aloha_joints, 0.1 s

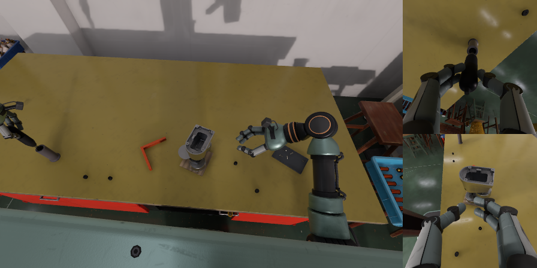R joints 5 11 113 63 -101 28, 439 -101 261, 6 77 -64, 100 -8 0, 14, tips 0 -16 146, 12 15 146, -12 15 146. L joints 34 56 44 34 -89 -4, 430 749 227, -5 17 -98, -84 -54 -5, 23, tips 0 21 145, 12 -16 146, -12 -22 147. Torso joints 811. Base. Camera 123 9 799, 54 5 -84, 10 -100 0
[0.594, 0.969, 0.764, 0.586, -1.550, -0.065, 0.18, 0.000, 0.021, 0.145, 0.012, -0.016, 0.146, -0.012, -0.022, 0.147, 0.095, 0.200, 1.971, 1.102, -1.755, 0.484, 0.11, 0.000, -0.016, 0.146, 0.012, 0.015, 0.146, -0.012, 0.015, 0.146, 0.811, 0.000, 0.000, 0.000]

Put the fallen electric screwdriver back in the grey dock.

[0.584, 0.965, 0.764, 0.588, -1.541, -0.062, 0.07, 0.000, 0.012, 0.142, 0.012, -0.014, 0.144, -0.012, -0.008, 0.143, 0.094, 0.202, 1.972, 1.103, -1.754, 0.484, 0.11, 0.000, -0.016, 0.145, 0.012, 0.015, 0.147, -0.012, 0.015, 0.147, 0.811, 0.000, 0.000, 0.000]
